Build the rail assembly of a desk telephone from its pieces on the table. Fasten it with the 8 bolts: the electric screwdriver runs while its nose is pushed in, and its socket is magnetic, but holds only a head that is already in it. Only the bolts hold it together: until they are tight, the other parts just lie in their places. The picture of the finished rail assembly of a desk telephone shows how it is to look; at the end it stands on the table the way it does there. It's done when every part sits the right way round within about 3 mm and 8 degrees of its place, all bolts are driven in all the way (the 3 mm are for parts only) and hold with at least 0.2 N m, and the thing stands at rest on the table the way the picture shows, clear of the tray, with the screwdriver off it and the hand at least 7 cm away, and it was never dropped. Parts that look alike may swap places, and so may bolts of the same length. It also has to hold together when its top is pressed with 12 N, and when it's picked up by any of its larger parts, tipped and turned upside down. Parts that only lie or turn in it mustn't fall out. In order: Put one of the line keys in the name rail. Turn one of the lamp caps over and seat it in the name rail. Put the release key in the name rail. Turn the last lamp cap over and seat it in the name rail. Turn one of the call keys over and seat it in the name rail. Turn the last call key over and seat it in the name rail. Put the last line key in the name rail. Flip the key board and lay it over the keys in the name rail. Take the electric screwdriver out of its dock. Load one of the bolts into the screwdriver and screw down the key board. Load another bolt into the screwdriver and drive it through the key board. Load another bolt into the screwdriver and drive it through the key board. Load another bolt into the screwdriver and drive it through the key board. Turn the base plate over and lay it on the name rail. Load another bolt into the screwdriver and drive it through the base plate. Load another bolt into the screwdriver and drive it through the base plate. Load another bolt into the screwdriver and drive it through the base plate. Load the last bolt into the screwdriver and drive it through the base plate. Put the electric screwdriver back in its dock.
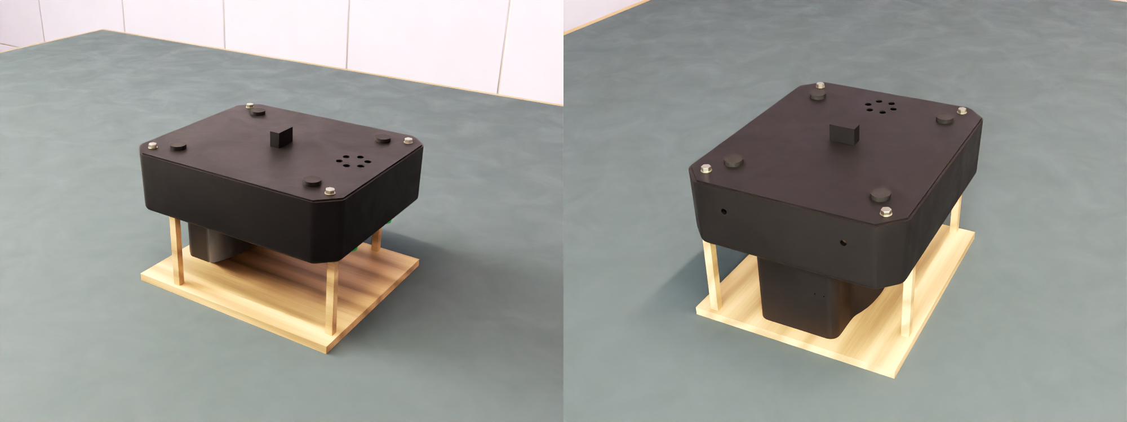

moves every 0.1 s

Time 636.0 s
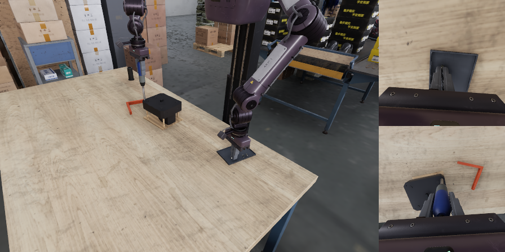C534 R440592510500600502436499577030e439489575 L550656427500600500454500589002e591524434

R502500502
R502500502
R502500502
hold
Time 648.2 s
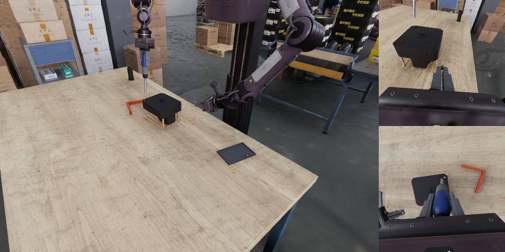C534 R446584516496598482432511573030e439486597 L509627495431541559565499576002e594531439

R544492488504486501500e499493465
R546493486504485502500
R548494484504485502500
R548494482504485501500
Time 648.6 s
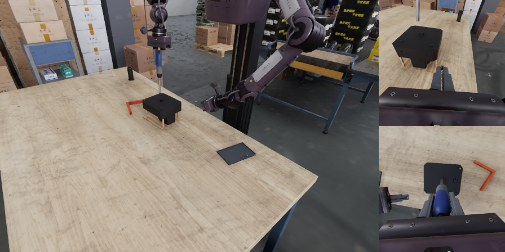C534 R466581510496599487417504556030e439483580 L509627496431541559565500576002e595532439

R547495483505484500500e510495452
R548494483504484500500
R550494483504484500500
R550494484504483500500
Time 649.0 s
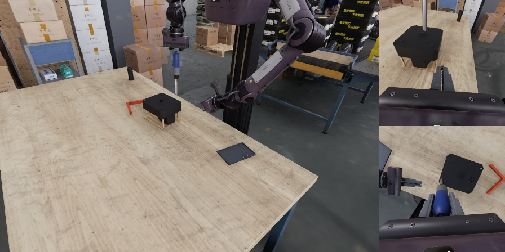C534 R487579502498600494406500534030e445482558 L509627495431541559565499576002e595532439

R548495484504484500500e525497454
R540497487503487500500
R531501490502489499500
R521505494502492499500
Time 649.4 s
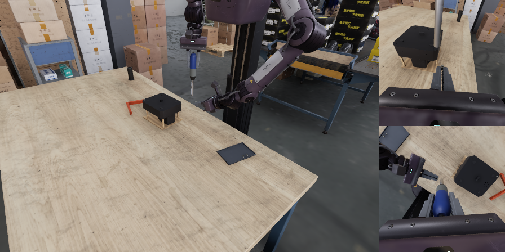C534 R505579495499600499401499513030e455482542 L510627495431541559565499576002e595532439

R510507498501496500500
R504507501
R502506502
R501503501
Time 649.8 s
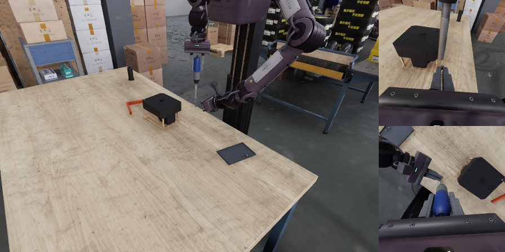C534 R508582494499600500400499510030e458484538 L509627495431541559565499576002e595532439

hold
hold
hold
hold
L500500501500500500490
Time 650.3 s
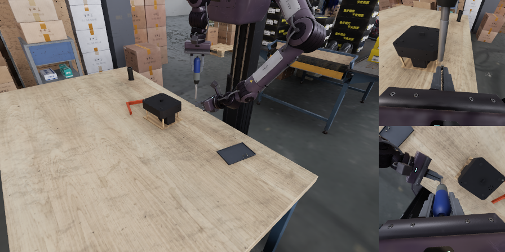C534 R509582494499600500401499510030e458484538 L509627495431541559565499576002e595532439

hold
L500499502
hold
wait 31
L500499501
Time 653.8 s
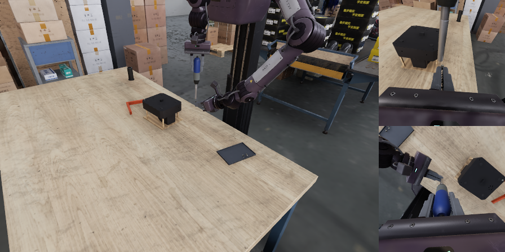C534 R508582494499600500401499510030e458484538 L509627495431541559565499576002e595532439

L499497499499501500500
L499494498
L500493498499501500500
R501499502 L500492498
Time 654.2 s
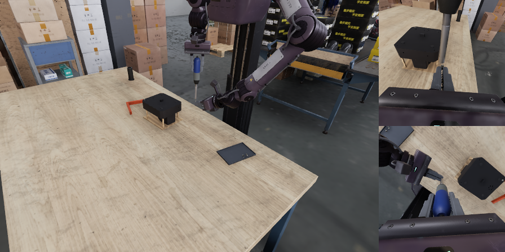C534 R508582494499600500401499510030e458484538 L509625494431542560566500575002e595530438

L499493499
L500494501
L501494502
L501496501
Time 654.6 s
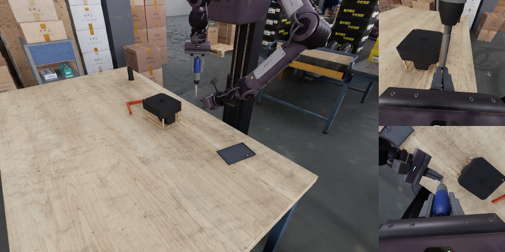C534 R509583494499600500401499510030e458484538 L509623494431542560566500575002e596528437

L501498500
L501498500
L502498500501500501500
L501499501502500503500
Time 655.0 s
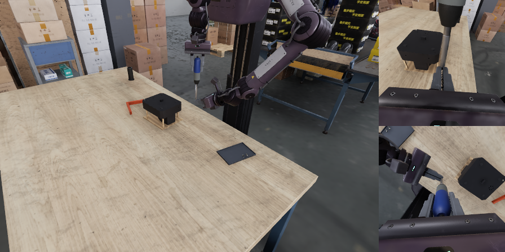C534 R509582494500600500400500510030e458484538 L510622493431541560566500575002e597528437

L500499502505500506500
L499499503508500509500
L499498503508500510500
R500499502500498500500 L498498503506499508500
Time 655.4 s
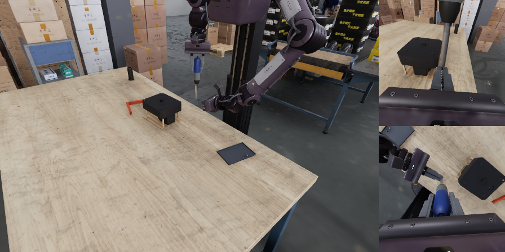C534 R509582494500600500401500510030e458484538 L509622494427526563566500575002e596534440

R499499502500493500500
R500499502500488500500 L499498502501500501500
R500499502500484500500e503493498
R500499502500482500500
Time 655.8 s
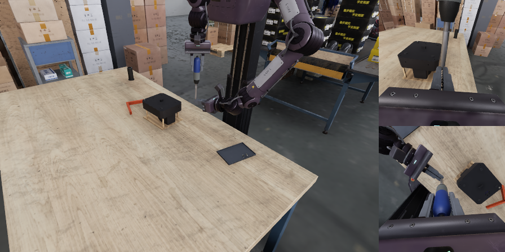C534 R508582494499600500400499493030e458482538 L509622494426522564565500576002e596536442

R500499502500482500500
R500499502500482500500
R500499502500482500500
R501499501500482500500
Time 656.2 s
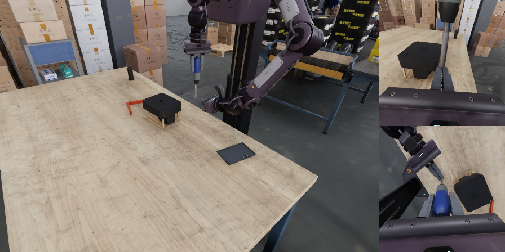C534 R508582494500600500406500465030e458480538 L509622494426521564565500576002e596536442

R501499501500483500500
R501498502500483500500e503492499
R500498502500482500500
R500498502500482500500
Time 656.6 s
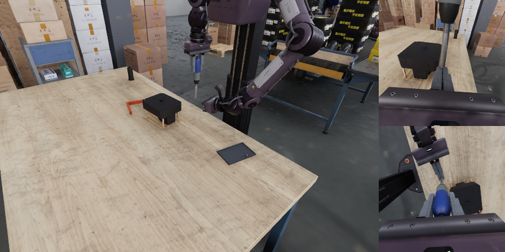C534 R508582494499600500419499441030e460478537 L509622494426521564565500576001e596536442

R500498502500482500500
R500498502500483500500
R500498501500485500500
R500499501500489500500
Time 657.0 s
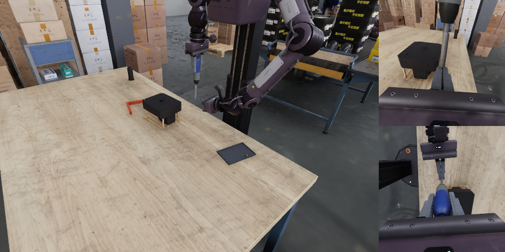C534 R508582494500600500437499422030e461476537 L509622494426522564565500576001e596536442

R500499502500498500500
R500499502500505500500 L501499501
hold
L500498501
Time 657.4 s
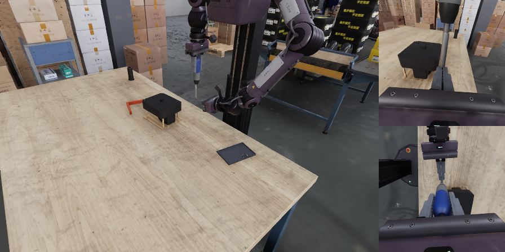C534 R508582494500600499436500423030e460476537 L509622494426522564565500576001e596536441

hold
hold
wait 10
L501499502500500500514
L501500502500500500508
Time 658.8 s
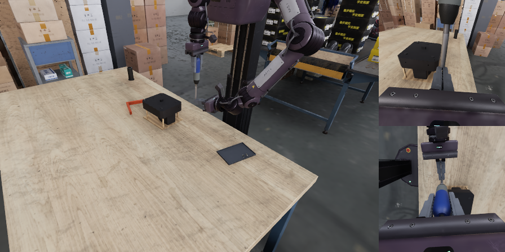C534 R508582494500600500436500423030e460476537 L509622494426522564565500576001e596535441

hold
L500499501
L500499501
hold
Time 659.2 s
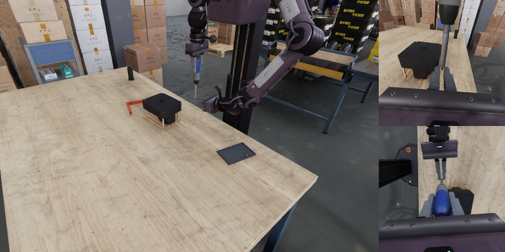C534 R508583494500600500436500423030e460476537 L509622494426522564565500576008e596535441

L501500501
L502500500
R501498502 L504501498
R500497502 L509504493498500499500
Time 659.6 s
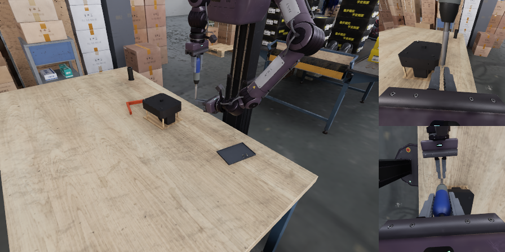C534 R508582494500600500436500423030e460476537 L510622493426522564565500576008e597535441

R498496503 L514506487495500497500
R492495505500499500500e496494506 L520509479491501494500
R485496509500498500500 L526512472486502491500
R475499514500498500500 L531515466482503488500
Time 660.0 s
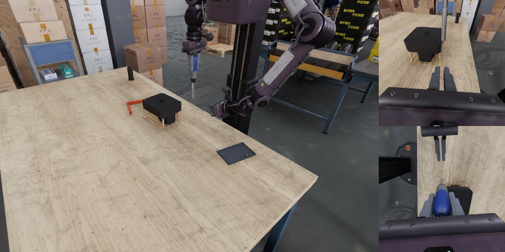C534 R504581496500600500438500421030e458474540 L520627482431540560567506574008e600528438

R468502518500497500500 L535516462479504485500
R468506518500497500500e485497522 L537516459477504484500
R472509516500497500500 L538515459477505483500e507471491
R481509511 L539514458478506482500
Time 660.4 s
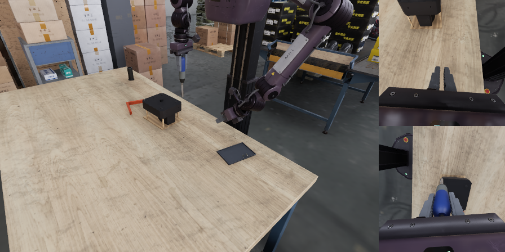C534 R490585503500600500441500419030e451473550 L537634463449574544574512566008e605514433

R490509507500499500500 L539514456479506482500
R496507503 L539514456479507482500
R499504502 L537513456479507482500
L536512457480507481500
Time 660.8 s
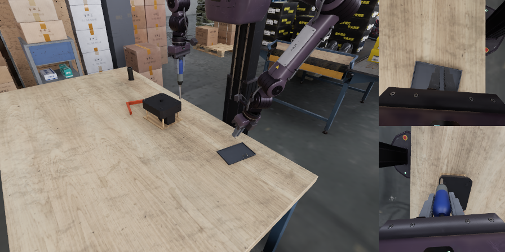C534 R488588504500600500442500418030e450475551 L554640443476595521584509554008e607508432

L535512460481507481500
L530512467485506484500
L523513475488505488500e482505496
L514512485492503493500
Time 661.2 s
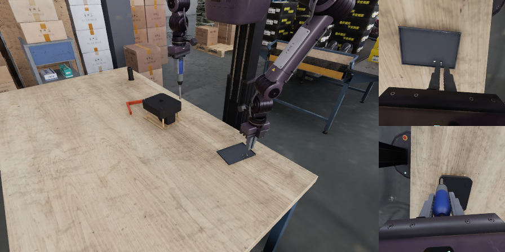C534 R488588504500600500442500419030e450475551 L567646429498600502589501546008e602508430

L507511493496501496500
L503509498
L500505501
L500502502
